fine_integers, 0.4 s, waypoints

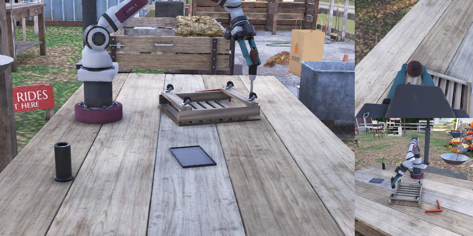R 554 41 206, 29 -50 -82, -86 -50 0, 29. Camera 271 -1607 475, 1 96 -28, 100 0 2
55421,4092,20625,23719,-13648,7552,2919

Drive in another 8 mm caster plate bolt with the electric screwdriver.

55434,4046,20201,23742,-13658,7530,0
